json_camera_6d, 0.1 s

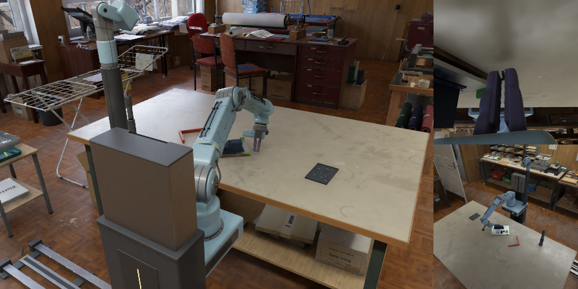R 193 23 1663, -14 99 9, 96 16 -22, 6. Base. Camera 1543, -2 -90 -44
{"arm": {"position": [0.193, 0.023, 1.663], "rotation": [0.235, -0.057, 0.970, 0.962, 0.158, -0.224], "gripper": 0.006}, "base": [0.000, 0.000, 0.000]}

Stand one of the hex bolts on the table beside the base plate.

{"arm": {"position": [0.193, 0.023, 1.663], "rotation": [0.241, -0.057, 0.969, 0.961, 0.156, -0.230], "gripper": 0.000}, "base": [0.000, 0.000, 0.000]}
